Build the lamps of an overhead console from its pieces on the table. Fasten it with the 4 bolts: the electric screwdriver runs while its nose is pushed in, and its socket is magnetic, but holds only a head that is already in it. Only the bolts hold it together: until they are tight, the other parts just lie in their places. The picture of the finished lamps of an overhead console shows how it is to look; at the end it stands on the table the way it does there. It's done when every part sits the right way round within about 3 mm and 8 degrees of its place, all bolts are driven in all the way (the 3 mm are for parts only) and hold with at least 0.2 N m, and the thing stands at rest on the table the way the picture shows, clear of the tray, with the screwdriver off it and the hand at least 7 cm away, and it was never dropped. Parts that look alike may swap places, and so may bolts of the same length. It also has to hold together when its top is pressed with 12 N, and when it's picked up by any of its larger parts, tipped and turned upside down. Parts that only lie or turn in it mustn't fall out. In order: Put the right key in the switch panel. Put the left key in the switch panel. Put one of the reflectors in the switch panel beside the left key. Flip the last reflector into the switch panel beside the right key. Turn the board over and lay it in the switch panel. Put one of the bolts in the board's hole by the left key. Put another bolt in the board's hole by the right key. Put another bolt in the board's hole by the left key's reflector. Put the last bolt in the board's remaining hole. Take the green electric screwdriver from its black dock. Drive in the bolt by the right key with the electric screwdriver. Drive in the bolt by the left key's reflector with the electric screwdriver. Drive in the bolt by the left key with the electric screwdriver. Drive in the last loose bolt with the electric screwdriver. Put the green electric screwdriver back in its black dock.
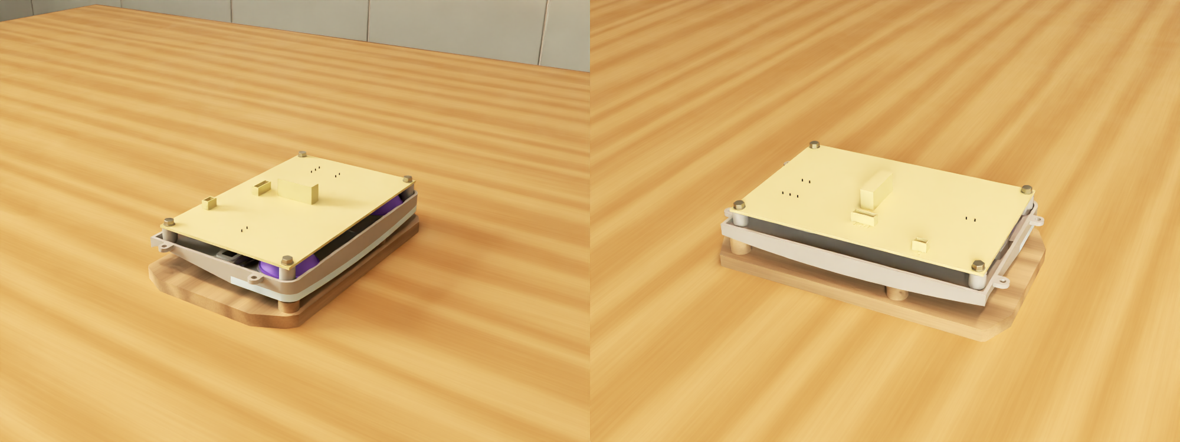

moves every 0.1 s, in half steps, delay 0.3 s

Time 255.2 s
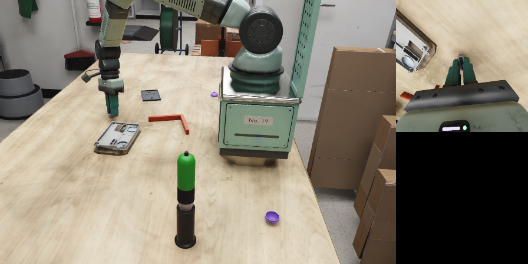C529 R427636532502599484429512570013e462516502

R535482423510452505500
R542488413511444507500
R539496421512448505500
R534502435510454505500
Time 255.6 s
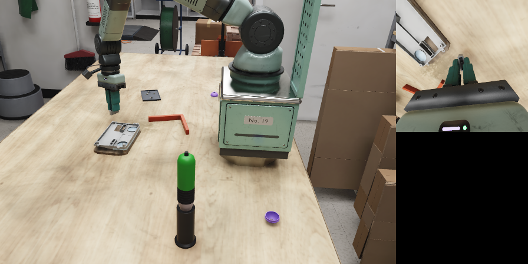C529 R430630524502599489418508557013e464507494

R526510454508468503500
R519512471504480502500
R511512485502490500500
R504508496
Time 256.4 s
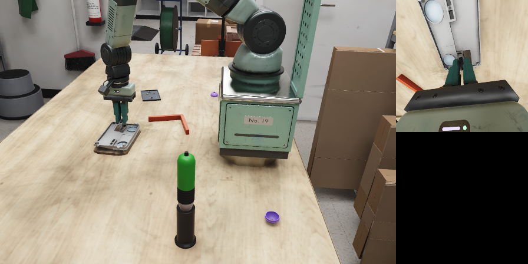C529 R441631504500600500401500515013e469498483

hold
hold
hold
hold
hold
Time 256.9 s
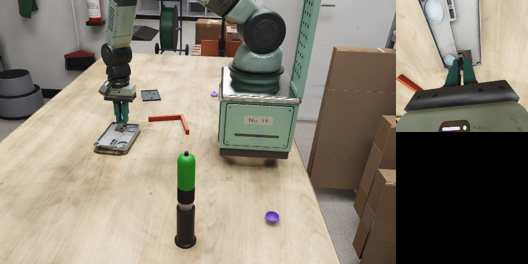C529 R441631504500600500401500515013e469498484

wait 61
R502502498500500504500
R504504498501500506500
R504506498
R502508498
R500508498
R498506498
R498504500
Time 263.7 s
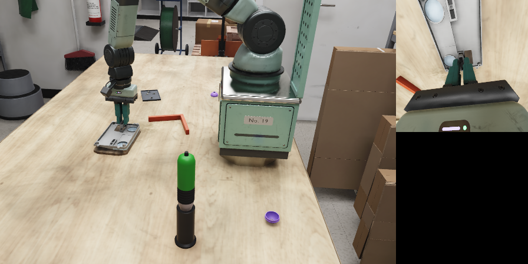C529 R442632504497600500401497515013e469498486

R500504500
R500506500
R502506500
R500506498
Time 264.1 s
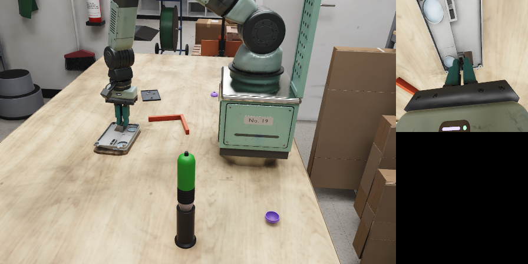C529 R441633504497600500401497515013e469499486

R500506498
R500506498
R500506500
hold
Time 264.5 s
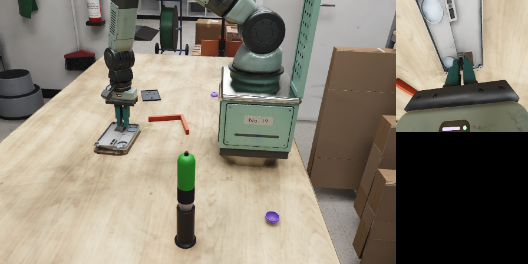C529 R442634504497600500401497515013e468500486

R500504500
R500504500
R500506502
hold
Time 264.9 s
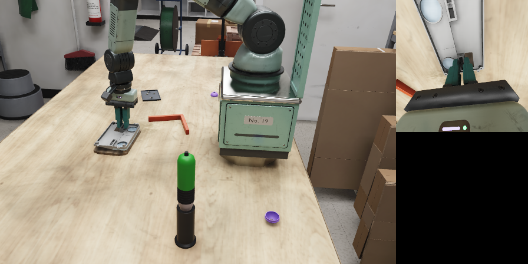C529 R442635504497600500401497515013e468500487

R500502500
R500500500
hold
hold
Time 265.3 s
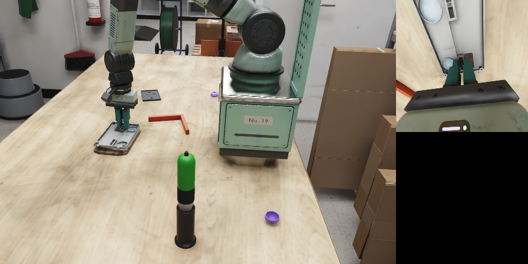C529 R442636504497600500401497515013e467501487

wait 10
R500500500500500500514
R500502500500500500509
hold
hold
hold
hold
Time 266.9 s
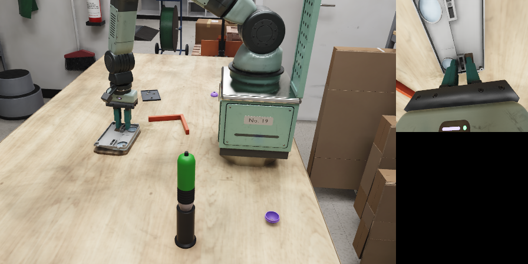C529 R442636504497600500401497515026e467501487

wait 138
R500498500
R500492500
R500484500
R500476500
R504470504
R507464511
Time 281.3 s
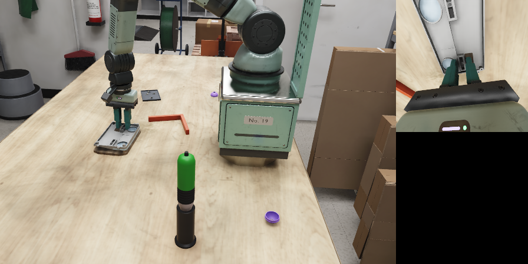C529 R442636504497600500401497515022e467501487

R514464525500502500505
R522470546500502498500
R537478565498504498504
R549484583498504498500
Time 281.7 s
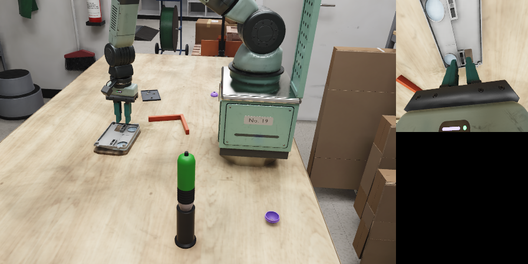C529 R442630505497600500401497515022e470496486

R558490593498504498500
R564494598496506498503
R570498598496506498506
R576500599496506496500
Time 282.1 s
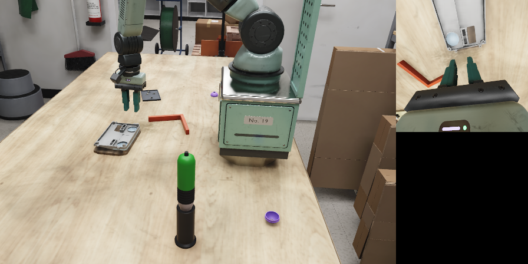C529 R449625517498600500402498517026e475491495

R578502597496506498500
R578504591496506498500
R581506589498506500505
R583504589496506500500
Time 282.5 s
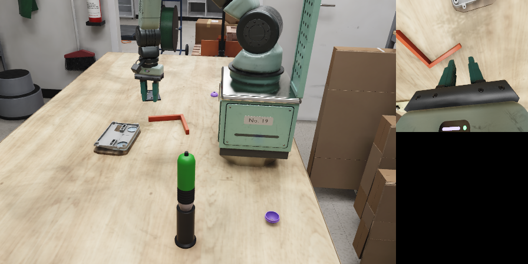C529 R464624538500600497402500521032e481489514

R587502590496506500503
R589500586496506500500
R589500582496506502500
R586498578496506502500
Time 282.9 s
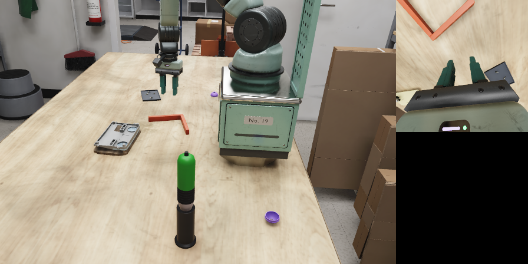C529 R481625556500600494403501525037e491490531

R586498578498506502505
R588500578498506502500
R590504574498506502500
R583508563498504502500
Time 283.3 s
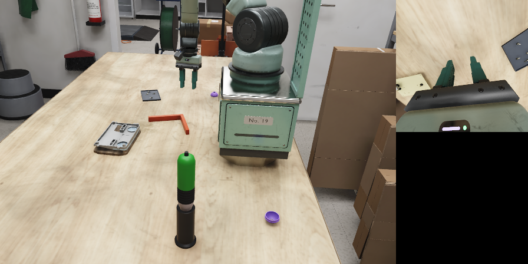C529 R499625573499600491404501529040e503492545

R566510550498504502500
R553512537498504502500
R536512523500502502506
R521510512
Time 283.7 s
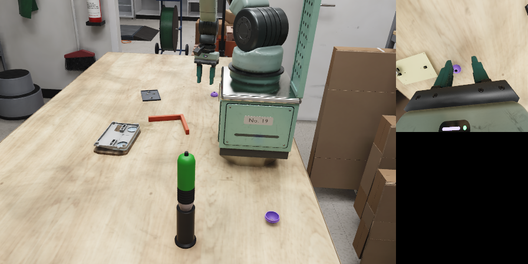C529 R517625588497599490406500533045e515495555

R508506505500500500500
R502502502500500500497
hold
hold
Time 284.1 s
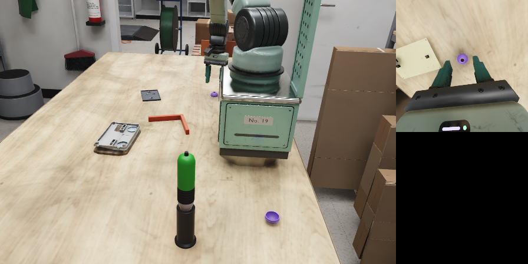C529 R525627594495599489406499534051e521499559

hold
hold
hold
hold
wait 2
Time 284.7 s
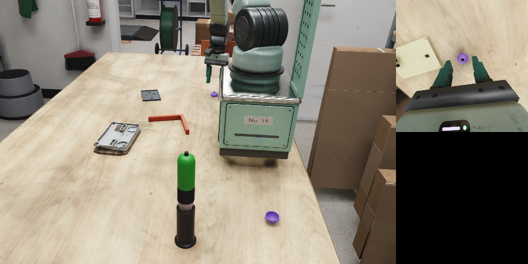C529 R526628594495599489406499534048e521499560

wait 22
R500502500
R500508500
R500516500
R500526500
R500534500
R500538498500500498500
R498538496
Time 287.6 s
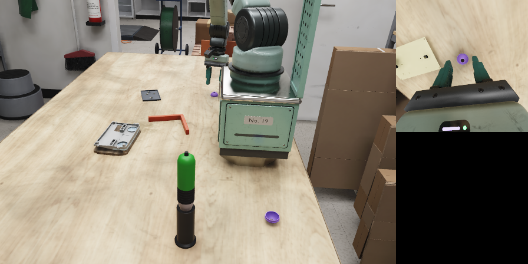C529 R526630594495599489406499534048e521500560

R498532498502500500500
R500524498
R500516500
R500510500
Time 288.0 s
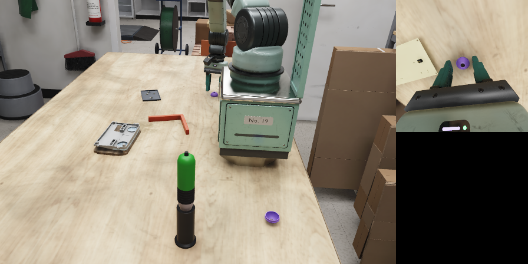C529 R525638593496599489406500534048e521506564

R500504500
R500502500
hold
hold
